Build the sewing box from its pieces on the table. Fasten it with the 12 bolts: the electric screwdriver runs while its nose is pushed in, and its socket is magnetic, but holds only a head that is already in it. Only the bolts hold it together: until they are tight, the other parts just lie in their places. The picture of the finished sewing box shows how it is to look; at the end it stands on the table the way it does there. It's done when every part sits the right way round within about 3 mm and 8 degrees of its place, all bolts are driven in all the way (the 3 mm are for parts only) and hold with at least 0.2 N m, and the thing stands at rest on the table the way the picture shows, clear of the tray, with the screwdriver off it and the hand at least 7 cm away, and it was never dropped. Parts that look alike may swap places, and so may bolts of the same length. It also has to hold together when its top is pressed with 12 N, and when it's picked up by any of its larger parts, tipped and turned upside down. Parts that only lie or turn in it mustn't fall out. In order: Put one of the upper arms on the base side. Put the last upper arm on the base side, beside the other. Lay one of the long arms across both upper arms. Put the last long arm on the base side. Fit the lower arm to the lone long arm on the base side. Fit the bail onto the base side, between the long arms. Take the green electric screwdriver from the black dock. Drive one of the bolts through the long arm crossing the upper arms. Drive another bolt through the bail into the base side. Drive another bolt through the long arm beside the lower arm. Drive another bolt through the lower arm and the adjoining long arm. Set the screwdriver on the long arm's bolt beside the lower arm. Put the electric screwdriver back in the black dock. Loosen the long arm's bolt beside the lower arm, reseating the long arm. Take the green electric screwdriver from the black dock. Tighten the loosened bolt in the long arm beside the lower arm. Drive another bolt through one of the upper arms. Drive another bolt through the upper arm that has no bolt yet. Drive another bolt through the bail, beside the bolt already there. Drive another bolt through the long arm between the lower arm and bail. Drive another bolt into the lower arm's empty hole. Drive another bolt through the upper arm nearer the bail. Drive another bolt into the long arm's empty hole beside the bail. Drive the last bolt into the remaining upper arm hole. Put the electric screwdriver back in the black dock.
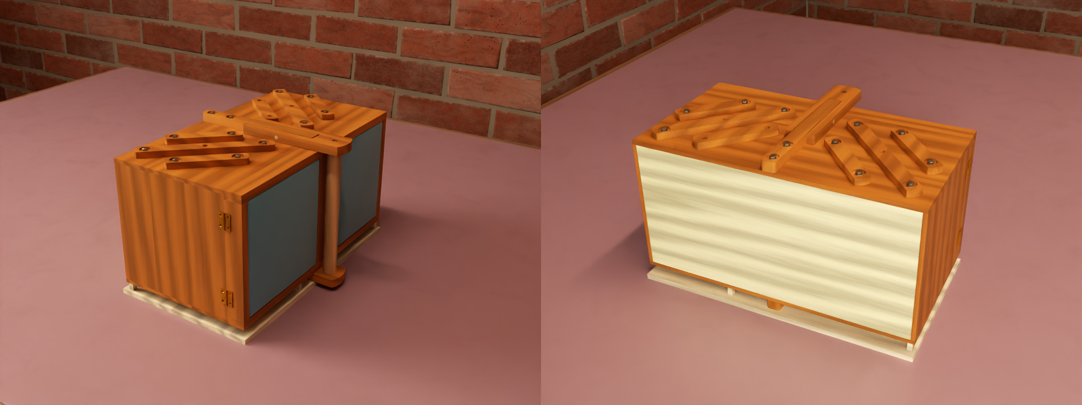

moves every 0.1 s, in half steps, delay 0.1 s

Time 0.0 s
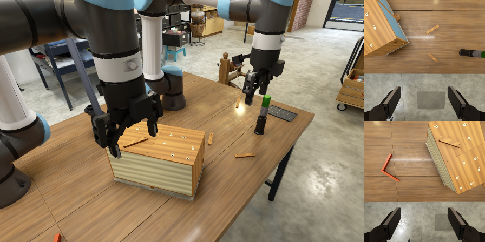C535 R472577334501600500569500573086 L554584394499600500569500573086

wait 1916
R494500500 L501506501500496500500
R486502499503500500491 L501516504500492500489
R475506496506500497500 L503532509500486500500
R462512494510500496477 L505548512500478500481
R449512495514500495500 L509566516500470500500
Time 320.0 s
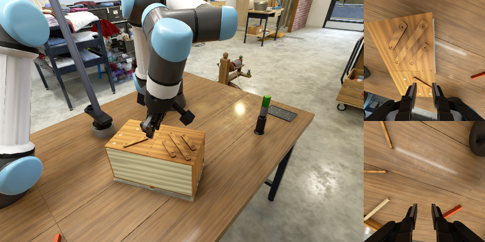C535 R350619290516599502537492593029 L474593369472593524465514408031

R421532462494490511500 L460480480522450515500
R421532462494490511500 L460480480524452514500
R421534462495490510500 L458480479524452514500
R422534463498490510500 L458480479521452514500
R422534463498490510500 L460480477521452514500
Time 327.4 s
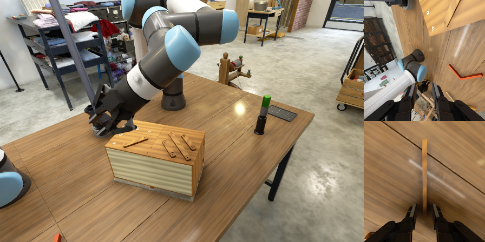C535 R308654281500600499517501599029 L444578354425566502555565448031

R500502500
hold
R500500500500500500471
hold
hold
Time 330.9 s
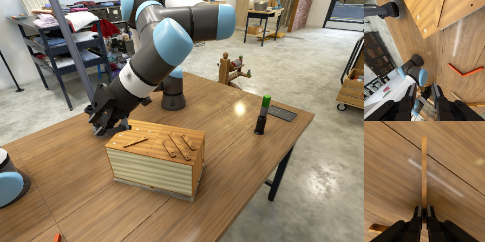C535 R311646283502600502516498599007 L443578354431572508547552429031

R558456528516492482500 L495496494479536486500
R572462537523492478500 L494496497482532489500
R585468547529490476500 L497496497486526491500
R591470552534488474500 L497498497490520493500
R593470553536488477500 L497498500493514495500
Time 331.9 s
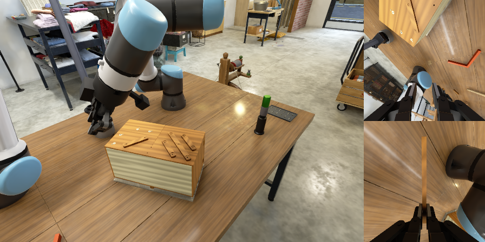C535 R354629306526580554492446584007 L442577353443581514527535410031

R587468553543490496500
R590466553544490500500
R586468551542490504500
R586468551544490509500
R587464550543490512500
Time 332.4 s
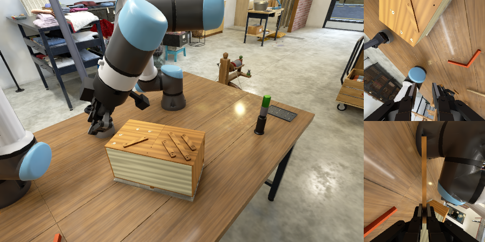C535 R380619322516551585486416553007 L442577353443581514527535410031

R587464547542490516500
R590464547542488519500
R590466550540488523500
R591466554539488524500
R588468554537486528500
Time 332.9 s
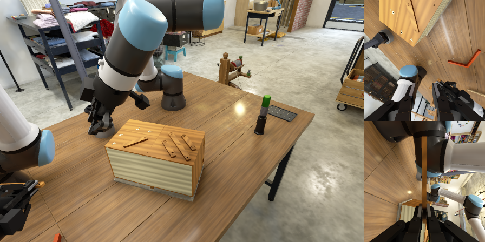C535 R402610335499522597498403522007 L442577353443581514527535410031

R584470550536486533500
R585468547534484534500
R586468546533482535500
R586470546530482538500
R586470546527482541500
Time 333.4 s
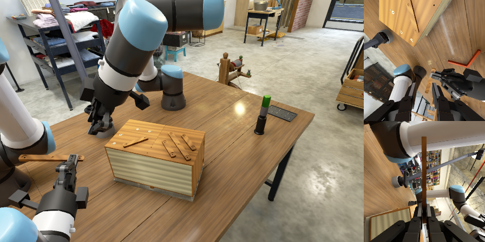C535 R428600349479487597531405494007 L442577353443581514527535410031

R576474541524484538500
R565480535519486532500
R547486524513490523500
R531490515509494516500
R517496509507498510500
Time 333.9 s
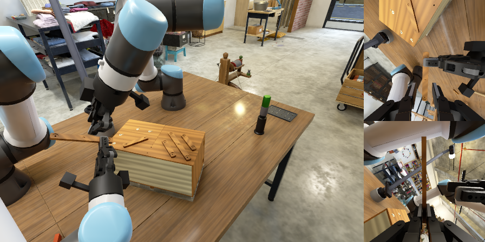C535 R443594357473469591553416487007 L442577353443581514527535410031

hold
hold
hold
hold
R500500500
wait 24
L499502499
L496506501
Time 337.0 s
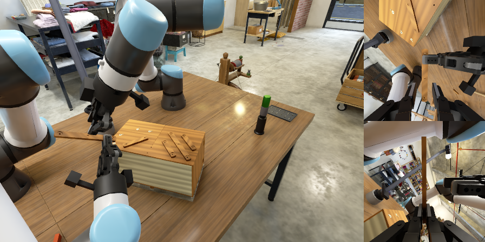C535 R444594358473466590556418485007 L441577353443581514527535410031

L491512503501502499500
L486518502
L483524502
L483524505
L484522504
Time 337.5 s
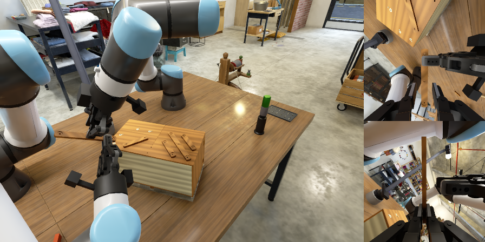C535 R444594358473466590556418485007 L439581353444581516526535410031

L487520504499502499500
L491514503
L494508500
L497504500
hold
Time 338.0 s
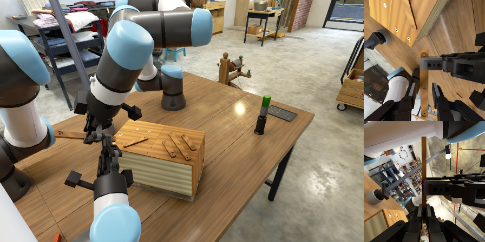C535 R444594358473466590556418485007 L436585354444582516525535410031

hold
L500500500500500500469
hold
hold
hold
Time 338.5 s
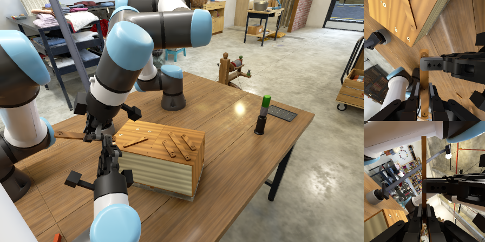C535 R444594358473466590556418486007 L435585354444582516525535410015

hold
hold
R500500500
L500500500500500500500
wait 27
R500500500500500500514
R500500500500500500509
hold
hold
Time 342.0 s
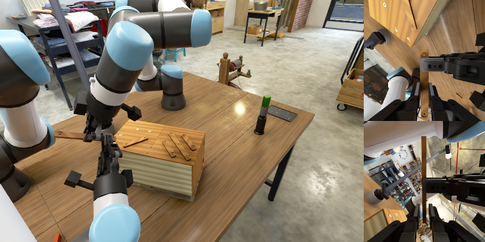C535 R444594358474466590556418485020 L435585354444582516526535410015

R500500500500500500508
hold
hold
R500502497
R502502493
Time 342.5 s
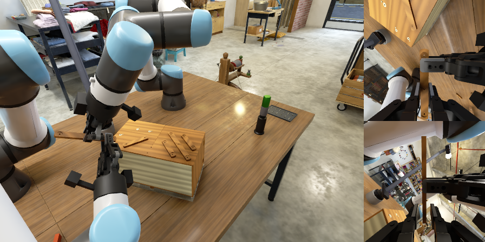C535 R444594358474466590556418485024 L435585354444582516526535410015

R506506483
R507510472499500501500
R502516460496502504500 L503502506500500497500
R495522450493506504500 L507506513500500494500
R481524447486508508500 L512514525499498487500
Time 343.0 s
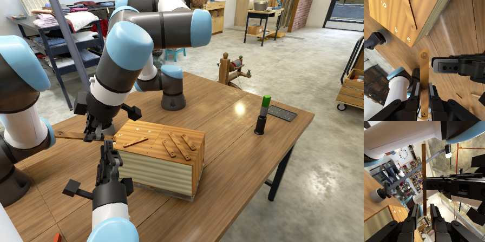C535 R445597350475468591557419487024 L436586355445582516526535410015

R465526448480512513500 L520522539499498479500
R448526450475516517500 L525528556497496470500
R434526449471518519500 L531536569494494464500
R428522449468520519500 L534538578493494460500
R430522451467520520500 L534540581492492459500
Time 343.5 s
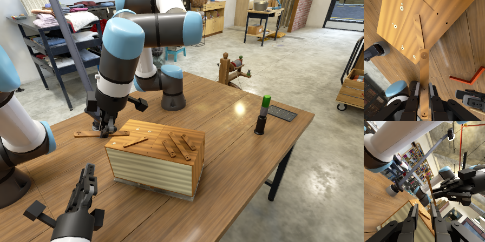C535 R434604337491483598566425493024 L442593367462592513535527410015

R430524451467518520500 L531540575490490460500
R428522449467518520500 L528540569490490463500
R426522449465518521500 L525540556491492470500
R425522452465518521507 L518538540492494477500
R424522453467518520500 L512536525496496484500
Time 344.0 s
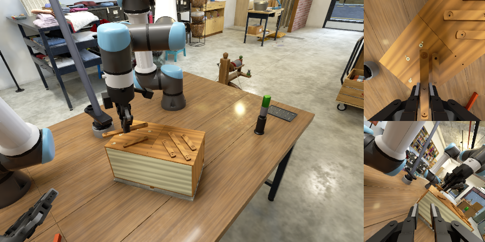C535 R414610323511512599579439499024 L450604386493600503548506412015

R427522450467518520500 L507530510
R427524448465518521500 L501522504500500497500
R427526450467518523500 L500514500
R428528452468518521500
R427526450467518523500
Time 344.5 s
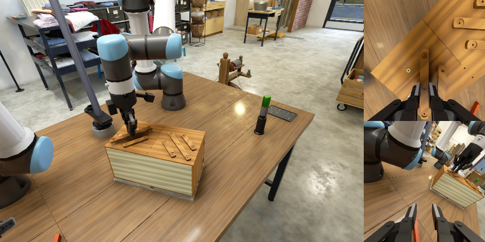C535 R391618308524546585591458497031 L452611389501600501550501413015

R427524450467516523500 L499500501
R427522448467516523500
R424522445465518521500
R426522446465518521500
R426524446467518523500
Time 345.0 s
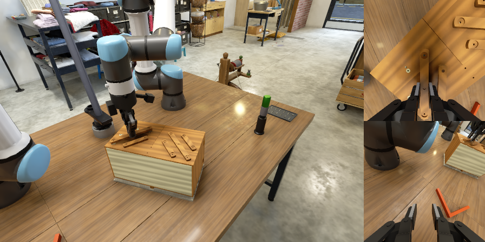C535 R372624295527571565596473491031 L452611389501600501550501413015

R427526448468518521500
R426524449468518521500
R424522448467518523500
R424522445467518523500
R424524445467520523500
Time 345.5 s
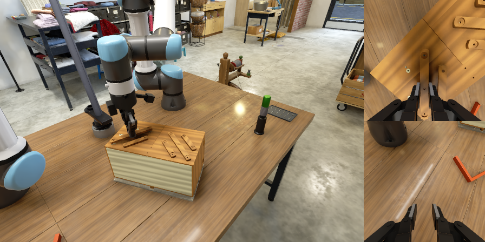C535 R351630281520591536597488478031 L452611390501600501550501413015

R428526446467520523500
R434526449469518523500
R441530457472514520500
R452536466477510516500
R470538476484508512500
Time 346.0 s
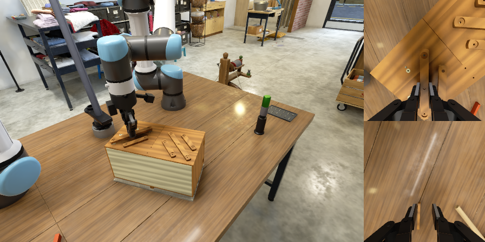C535 R332638267506600508593498462031 L452611390501600501550501413015

R484536485491504508500
R493528493
R497520497
R501512499497500500500
hold
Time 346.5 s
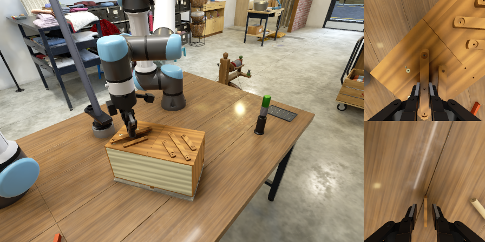C535 R327646263500600500591500459031 L452611390501600501550501413015

R500500500
hold
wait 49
L501502499
L501506499
L500506500
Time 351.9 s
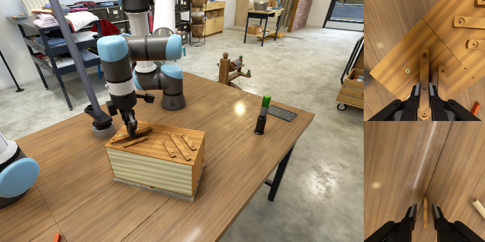C535 R327646263500600499591499459031 L452612389501600501550501413015

L500506500499500501500
L500504500
L500504500
L500506500
hold
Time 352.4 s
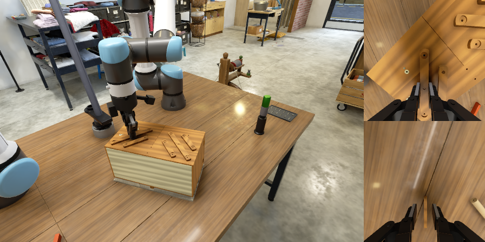C535 R327646263500600499591499459031 L452613389500600500550500413015

hold
L500504500
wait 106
L500504500500500500515
L500504500500500500509
L500500500
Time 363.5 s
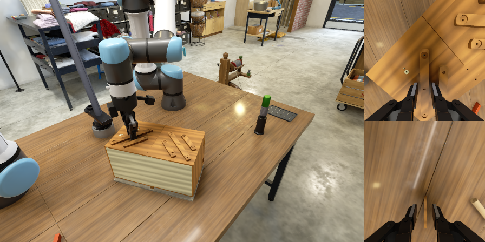C535 R327646263500600499591499459031 L452613389500600500550500413030

L500496500
hold
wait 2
L500498500
L500494500
L500486500
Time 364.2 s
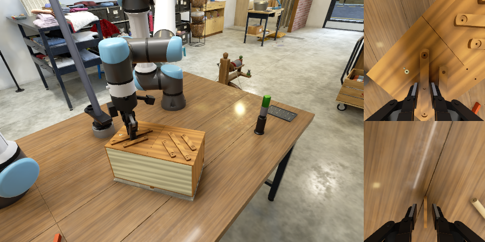C535 R327646263500600499591499459031 L452613389500600500550500413024

L501478499500502500500
L502470493503502503500
L499462487508502506500
L494454473512504513500
L489452459518504522503
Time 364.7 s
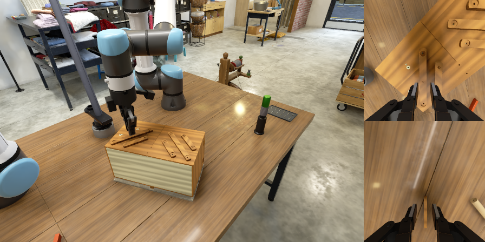C535 R327646263500600499591499459031 L451604387497600504548505412024

L488452443524504529500
L487452430528506536506
L486452423528504542500
L486454420528502545500
L486456420528500545500
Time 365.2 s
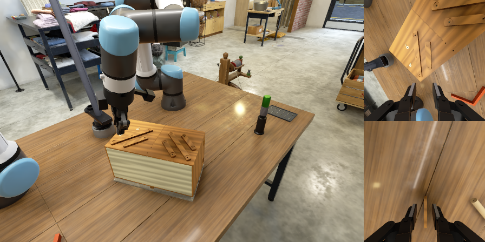C535 R327646263500600499591500459031 L448591370468591526538537415033

L485460424525496545500
L487464436520494539500
L491470449516494532500
R500500500 L493478463510496523500
L497490476508496517500
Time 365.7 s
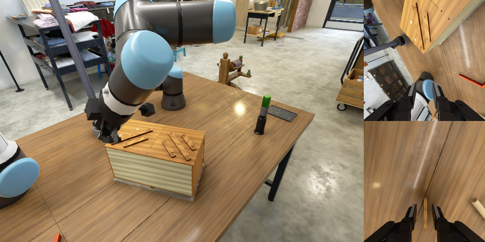C535 R327646263500600499591500459031 L444581353442572538525560424033

L498496489
hold
L500498500
hold
hold
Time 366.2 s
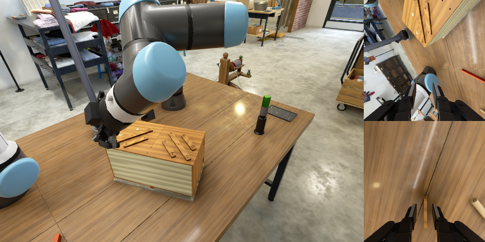C535 R327646263500600499591499459031 L444579350436566539522565427033

hold
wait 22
R500502500
R500506500
R503514500
R504522499
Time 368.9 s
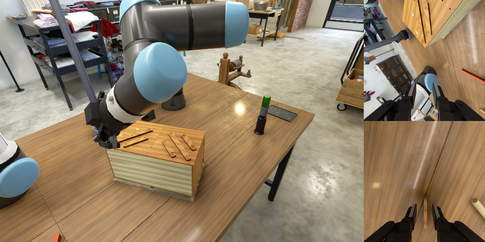C535 R327647263500600499591499459031 L444579350436566539522565427033

R503528500
R501526501
R501522501
R501514499
hold
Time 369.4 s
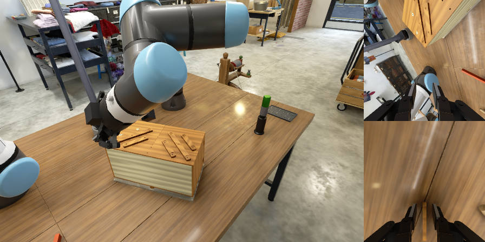C535 R328654263500600499591499459031 L444579350436566539522565427033

R500502500
R500500500500500500469
hold
hold
hold
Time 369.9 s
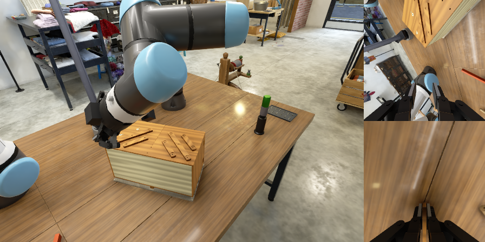C535 R328654263501600499591499459007 L444579350436566539522565427033

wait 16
R500498500
R499496501
R500488503
R501476501
R506464503500496503500
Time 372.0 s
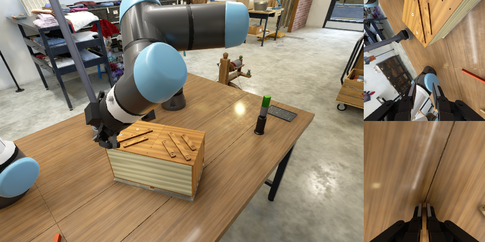C535 R328653264500600499591499459007 L444579350436566539522565427033

R511456509498490504500
R519452518498484507500
R531452528495476510500
R542456540494468514500
R552460547492460518500
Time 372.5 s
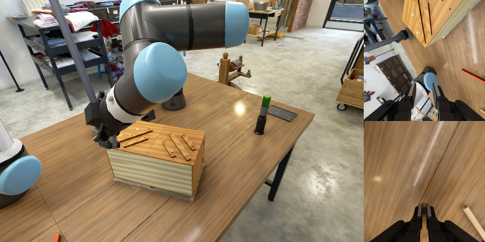C535 R332641267495600496595503470007 L444579350436566539522565427033

R558466550492456518500
R559468552492456518500
R562466552492456518500
R563462553492456518500
R562460555492454518500
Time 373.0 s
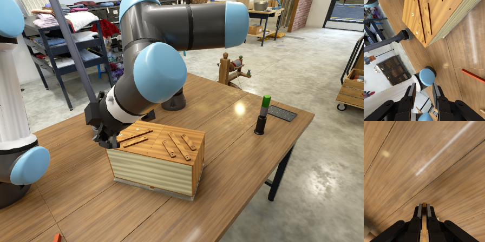C535 R348631281482597483598520509007 L444579350436566539522565427033

R560462553491454519500
R559464552491454519500
R559464552492456518500
R559464552492456518500
R560462550494454520500
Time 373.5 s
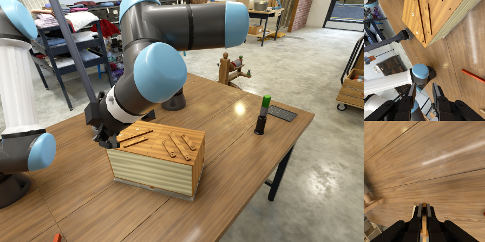C535 R365620296475590464580540545007 L444579350436566539522565427033

R562462552494454520500
R560464553491456519500
R560462553489454518500
R562464552492454518500
R562466552494456520500
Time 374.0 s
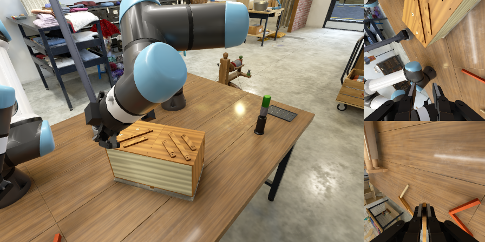C535 R383609312480581445541558570007 L444579350436566539522565427033

R562466552491456519500
R562466552491456519500
R562466552491454519500
R563466553491454519500
R564464555492454518500
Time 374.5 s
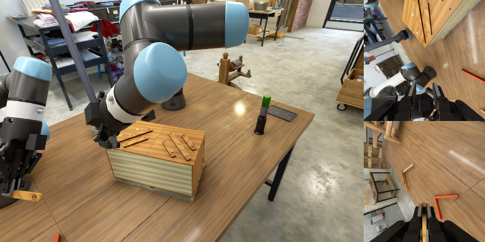C535 R400599327492573432497568573007 L444579350436566539522565427033

R564462555492454518500
R563462553491456519500
R562464555489456518500
R560466553491456517500
R556468546492460515500
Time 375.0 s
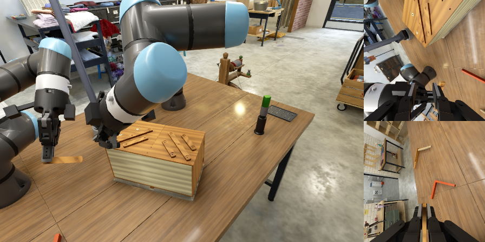C535 R416590341508567426459570559007 L444579350436566539522565427033

R545472537495468513500
R533478530495476510500
R520488519497484506500
R511494509500490503500
R506498503
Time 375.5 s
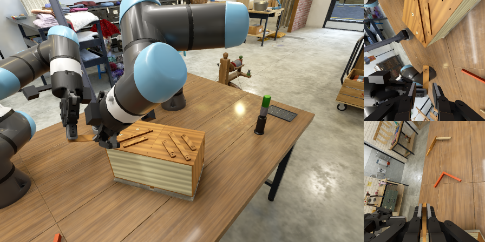C535 R427583351521564426438567540007 L444579350436566539522565427033

hold
hold
hold
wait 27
L496504501
L493508504
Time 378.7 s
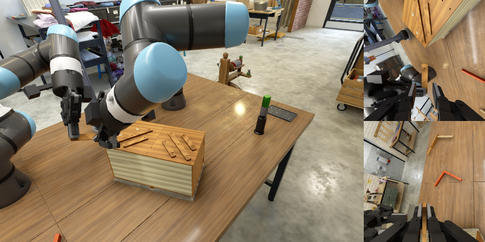C535 R428583352522565427437566540007 L444579350436566539522565427033

L488512508
L484516512500502500500
L481520512
L483520511
L486516508
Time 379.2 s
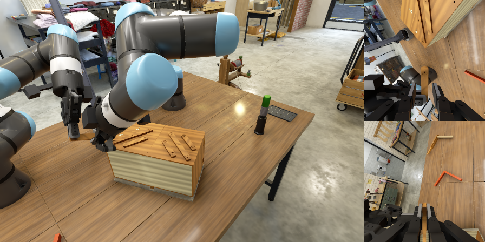C535 R428583351522565427437566540007 L440584353436566540521565427033

L488514508
L493510507
L494506503
hold
hold
